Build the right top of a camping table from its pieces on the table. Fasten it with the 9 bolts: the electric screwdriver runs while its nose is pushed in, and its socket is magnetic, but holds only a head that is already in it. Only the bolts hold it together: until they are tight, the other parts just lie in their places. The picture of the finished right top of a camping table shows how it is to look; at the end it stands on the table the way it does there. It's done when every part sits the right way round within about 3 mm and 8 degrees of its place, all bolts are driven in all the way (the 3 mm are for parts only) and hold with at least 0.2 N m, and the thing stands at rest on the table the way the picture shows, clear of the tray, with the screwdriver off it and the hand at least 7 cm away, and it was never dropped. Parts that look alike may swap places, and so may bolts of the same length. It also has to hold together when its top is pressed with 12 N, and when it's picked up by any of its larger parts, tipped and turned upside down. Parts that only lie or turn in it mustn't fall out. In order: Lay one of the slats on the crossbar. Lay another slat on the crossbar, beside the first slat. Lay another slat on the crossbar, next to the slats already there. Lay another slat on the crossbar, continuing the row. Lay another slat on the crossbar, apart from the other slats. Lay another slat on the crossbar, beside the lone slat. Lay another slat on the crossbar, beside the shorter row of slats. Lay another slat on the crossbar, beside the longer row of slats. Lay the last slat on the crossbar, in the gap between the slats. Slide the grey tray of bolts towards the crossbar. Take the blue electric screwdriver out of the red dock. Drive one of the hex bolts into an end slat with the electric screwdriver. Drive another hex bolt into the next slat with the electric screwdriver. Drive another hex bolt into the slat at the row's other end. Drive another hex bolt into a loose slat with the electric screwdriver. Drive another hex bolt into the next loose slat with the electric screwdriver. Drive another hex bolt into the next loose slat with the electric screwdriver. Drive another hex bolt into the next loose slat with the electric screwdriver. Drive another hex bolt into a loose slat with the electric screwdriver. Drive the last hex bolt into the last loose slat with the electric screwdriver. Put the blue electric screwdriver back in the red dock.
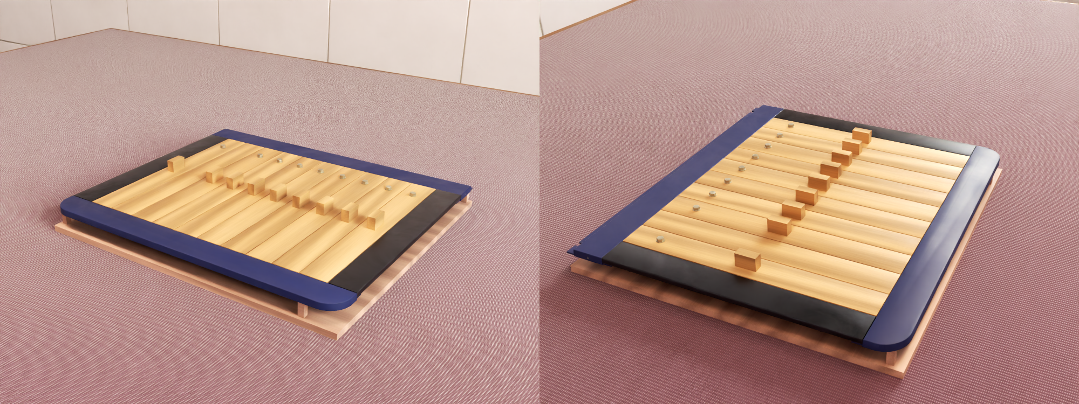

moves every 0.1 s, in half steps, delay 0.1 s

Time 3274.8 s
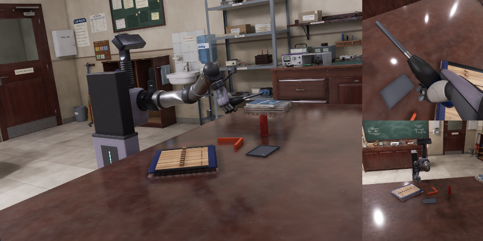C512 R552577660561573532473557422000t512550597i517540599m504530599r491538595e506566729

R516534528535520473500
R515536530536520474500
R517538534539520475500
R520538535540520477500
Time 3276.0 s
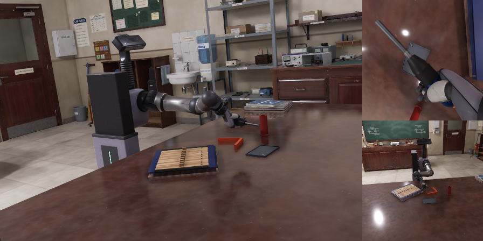C512 R562595676592517536488598486000t512550597i517540599m504530599r491538595e514582738

R530536552544518484500e525492543
R530538552542516485500e525486543
R531540549540516486500
R529544546539516487500e519482533
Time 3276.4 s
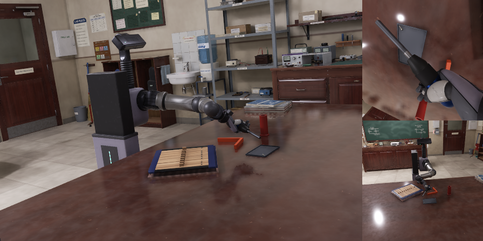C512 R567602684596500528497599512000t512550597i517540599m504530599r491538595e518582745

R522542534529512490500
R512542521e504480507
R506532510506502499500
hold
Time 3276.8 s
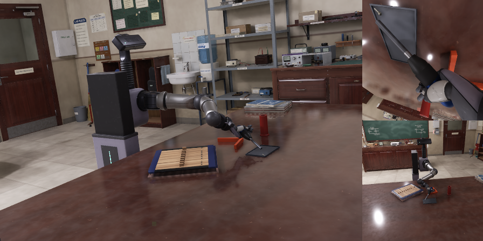C512 R571609688597490521504596527000t512550597i517540599m504530599r491538595e520580750

hold
hold
hold
hold
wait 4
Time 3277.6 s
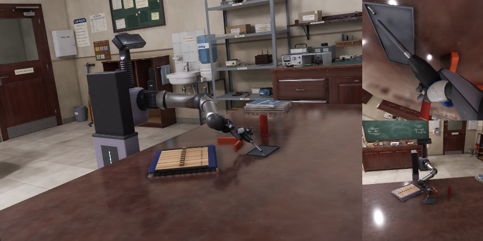C512 R571611688597490521504596528000t512550597i517540599m504530599r491538595e520579749

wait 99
R499498503
R505502497500504500500
R512506493498510501500
R515510489498512501500e500490496
R513510490498510501500
R508510493
